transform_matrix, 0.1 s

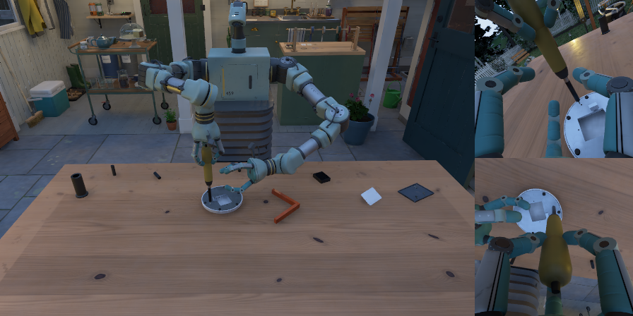R 581 -112 972, -2 -1 -100, -26 -97 1, 24, tips 0 -19 145, 18 11 145, -17 9 145. L 571 -48 897, 34 -94 0, -94 -34 0, 58, tips 0 37 147, 32 -19 146, -32 -19 146. Base. Camera 1534 0 1545, -86 -1 -51, 0 100 -1
right matrix: 0.965 -0.260 -0.018 0.581 -0.260 -0.965 -0.010 -0.112 -0.015 0.015 -1.000 0.972; gripper: 0.024; thumb: 0.000 -0.019 0.145; index: 0.018 0.011 0.145; middle: -0.017 0.009 0.145
left matrix: 0.003 -0.940 0.341 0.571 0.001 -0.341 -0.940 -0.048 1.000 0.003 0.000 0.897; gripper: 0.058; thumb: 0.000 0.037 0.147; index: 0.032 -0.019 0.146; middle: -0.032 -0.019 0.146
base: 0.000 0.000 0.000

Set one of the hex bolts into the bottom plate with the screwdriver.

right matrix: 0.966 -0.259 -0.018 0.580 -0.260 -0.966 -0.010 -0.110 -0.015 0.014 -1.000 0.972; gripper: 0.009; thumb: 0.002 0.010 0.127; index: -0.016 -0.012 0.117; middle: 0.012 -0.007 0.125
left matrix: 0.003 -0.940 0.341 0.571 0.001 -0.341 -0.940 -0.048 1.000 0.003 -0.001 0.897; gripper: 0.059
